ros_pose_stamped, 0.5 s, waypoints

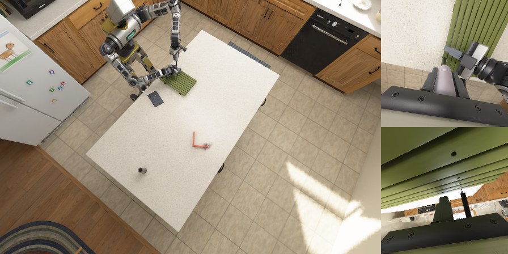R 490 125 56, 19 80 -57, -97 24 0, 0. L 450 131 184, 0 0 -100, -7 -100 0, 34. Base. Camera 1065 -690 1364, -13 27 -95, 85 53 4
right_pose: {position: {x: 0.4900, y: 0.1246, z: 0.0561}, orientation: {x: -0.547, y: 0.698, z: 0.286, w: 0.364}}
right_gripper: {position: 0.0000}
left_pose: {position: {x: 0.4500, y: 0.1313, z: 0.1842}, orientation: {x: 0.999, y: -0.036, z: -0.002, w: 0.002}}
left_gripper: {position: 0.0338}
base: {forward: 0.0000, left: 0.0000, turn_left: 0.000}

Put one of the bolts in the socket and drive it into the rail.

right_pose: {position: {x: 0.4904, y: 0.1246, z: 0.0558}, orientation: {x: -0.547, y: 0.698, z: 0.286, w: 0.363}}
left_pose: {position: {x: 0.4502, y: 0.1313, z: 0.1805}, orientation: {x: 0.999, y: -0.037, z: -0.001, w: 0.002}}
left_gripper: {position: 0.0238}
